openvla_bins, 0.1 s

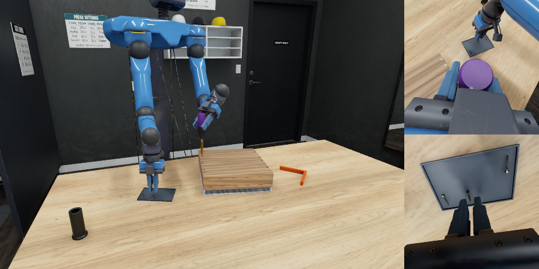R -205 227 999, 1 99 17, 100 0 -7, 12. L -11 -40 1105, -49 79 -38, -77 -18 61, 41. Base. Camera 1317, -1 -95 -30

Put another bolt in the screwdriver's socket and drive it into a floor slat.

128 131 128 126 127 129 32 128 128 128 128 128 128 84 128 128 128
